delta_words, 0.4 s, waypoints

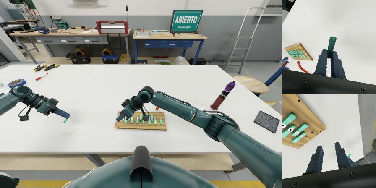R -112 444 308, -65 76 -3, -29 -29 -91, 27. L -418 459 328, 60 80 1, -59 43 68, 10. Base. Head 0 42. Camera 548, 0 67 74, 100 0 0

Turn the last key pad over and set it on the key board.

R right 2 up 19 near 30 tipaway 20 ccw 18 tipleft 17 L right 72 up 18 near 27 tipnear 16 ccw 16 tipright 16 close 10 B500500500
